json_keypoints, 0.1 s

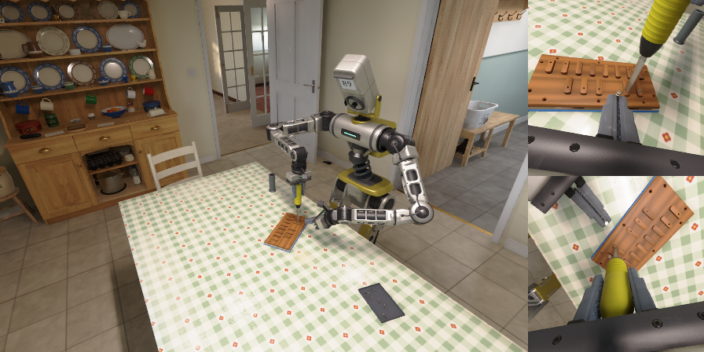R 392 -38 202, 0 0 -100, 99 -14 0, 32. L 394 39 89, 26 -82 -51, -95 -31 1, 2. Base. Camera 1137 885 936, -46 -76 -47, -84 54 -5
{"right": {"points": [392.0, -37.7, 322.3, 366.1, -33.9, 202.3, 417.8, -41.3, 202.3]}, "left": {"points": [362.8, 137.7, 150.1, 384.0, 36.1, 88.9, 404.5, 42.8, 88.7]}, "base": [0.0, 0.0, 0.000]}

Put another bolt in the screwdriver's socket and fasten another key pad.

{"right": {"points": [392.3, -39.0, 317.9, 382.4, -37.1, 197.9, 402.2, -39.9, 197.9]}, "left": {"points": [363.4, 137.7, 149.9, 385.2, 36.3, 88.6, 404.3, 42.5, 88.4]}, "base": [-0.1, 0.0, 0.000]}
